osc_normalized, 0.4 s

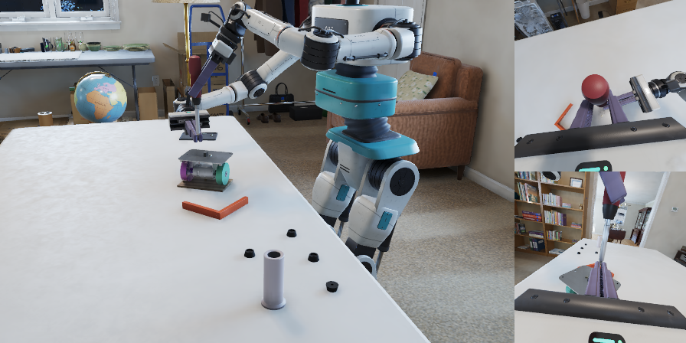R 583 -16 148, 9 99 -13, 100 -9 0, 3. L 591 -9 291, 55 -15 -82, -26 -97 0, 30. Base. Camera 981 1400 572, -36 -87 -34, -92 39 0

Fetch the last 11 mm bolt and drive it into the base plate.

[0.000, 0.000, 0.000, 0.000, 0.000, 0.000, 0.94, 0.000, 0.000, 0.035, 0.000, 0.000, 0.000, 0.68, 0.000, 0.000, 0.000]
